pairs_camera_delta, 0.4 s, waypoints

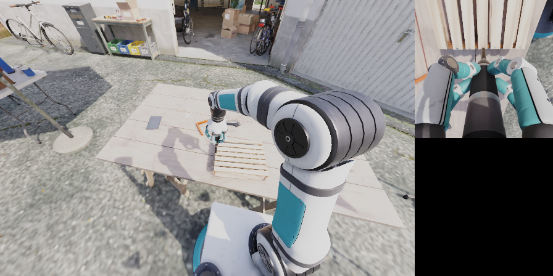R 50 3 758, 2 63 77, -87 40 -30, 29, tips 0 -22 145, 21 -7 145, 13 18 145, -13 18 144, -21 -7 145. Base. Head 13 51. Camera 1577, 0 -63 -78

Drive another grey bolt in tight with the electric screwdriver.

position x=+6 y=-1 z=-1 rotation rx=+0.0 ry=-0.1 rz=+0.0 grip=-15 thumb thumb_x=+1 thumb_y=+28 thumb_z=-20 index index_x=-34 index_y=+14 index_z=-28 middle middle_x=-20 middle_y=-30 middle_z=-26 ring ring_x=+24 ring_y=-31 ring_z=-31 little little_x=+39 little_y=+10 little_z=-33
